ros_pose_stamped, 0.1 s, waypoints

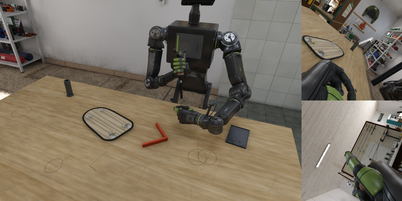R 391 58 353, 60 64 48, 63 -75 21, 0, tips 66 95 80, 21 32 67, 6 29 60, -11 27 59, -29 44 74. L 432 58 113, -83 -51 -20, -51 86 -7, 0, tips 18 -40 105, 19 -53 107, 7 -44 66, -10 -41 59, -22 -41 54. Base. Camera 1330 256 728, -78 -32 -54, -38 93 0
right_pose: {position: {x: 0.3911, y: 0.0585, z: 0.3534}, orientation: {x: -0.442, y: -0.256, z: -0.825, w: 0.242}}
right_gripper: {position: 0.0000}
right_thumb: {thumb_x: 0.0658, thumb_y: 0.0951, thumb_z: 0.0795}
right_index: {index_x: 0.0213, index_y: 0.0323, index_z: 0.0669}
right_middle: {middle_x: 0.0055, middle_y: 0.0291, middle_z: 0.0598}
right_ring: {ring_x: -0.0112, ring_y: 0.0266, ring_z: 0.0592}
right_little: {little_x: -0.0286, little_y: 0.0440, little_z: 0.0736}
left_pose: {position: {x: 0.4322, y: 0.0582, z: 0.1127}, orientation: {x: 0.184, y: -0.753, z: 0.193, w: 0.602}}
left_gripper: {position: 0.0000}
left_thumb: {thumb_x: 0.0181, thumb_y: -0.0404, thumb_z: 0.1053}
left_index: {index_x: 0.0191, index_y: -0.0533, index_z: 0.1066}
left_middle: {middle_x: 0.0067, middle_y: -0.0437, middle_z: 0.0665}
left_ring: {ring_x: -0.0097, ring_y: -0.0415, ring_z: 0.0593}
left_little: {little_x: -0.0217, little_y: -0.0408, little_z: 0.0536}
base: {forward: 0.0000, left: 0.0000, turn_left: 0.000}

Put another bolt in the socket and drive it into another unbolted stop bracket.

right_pose: {position: {x: 0.3993, y: 0.0614, z: 0.3377}, orientation: {x: -0.443, y: -0.258, z: -0.824, w: 0.242}}
right_thumb: {thumb_x: 0.0637, thumb_y: 0.0947, thumb_z: 0.0815}
right_index: {index_x: 0.0215, index_y: 0.0335, index_z: 0.0631}
right_middle: {middle_x: 0.0047, middle_y: 0.0330, middle_z: 0.0593}
right_ring: {ring_x: -0.0116, ring_y: 0.0295, ring_z: 0.0551}
right_little: {little_x: -0.0288, little_y: 0.0449, little_z: 0.0727}
left_pose: {position: {x: 0.4319, y: 0.0596, z: 0.1138}, orientation: {x: 0.153, y: -0.758, z: 0.130, w: 0.620}}
left_thumb: {thumb_x: 0.0182, thumb_y: -0.0421, thumb_z: 0.1046}
left_index: {index_x: 0.0191, index_y: -0.0521, index_z: 0.1057}
left_middle: {middle_x: 0.0067, middle_y: -0.0438, middle_z: 0.0657}
left_ring: {ring_x: -0.0097, ring_y: -0.0420, ring_z: 0.0587}
left_little: {little_x: -0.0210, little_y: -0.0406, little_z: 0.0530}
base: {forward: -0.0003, left: -0.0002, turn_left: 0.000}
